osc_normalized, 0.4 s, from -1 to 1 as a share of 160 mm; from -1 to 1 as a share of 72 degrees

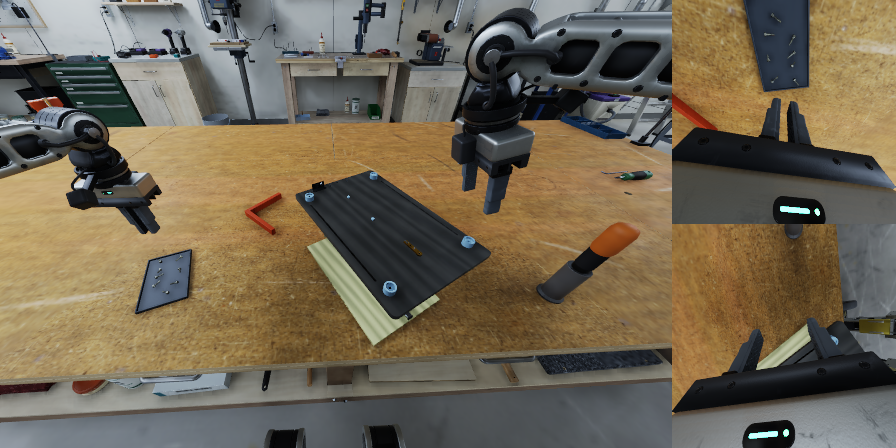R 438 -262 222, -4 -28 -96, -100 -1 5, 62. L 498 397 109, 0 0 -100, -2 100 0, 11. Base. Head -2 42. Camera 124 -3 444, 74 -3 -67, -3 -100 0

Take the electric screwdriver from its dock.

[-0.177, -0.531, -0.022, -0.088, -0.002, -0.094, -0.13, 0.000, 0.000, 0.000, 0.000, 0.000, 0.000, 0.80, 0.000, 0.000, 0.000, 0.000, 0.000]
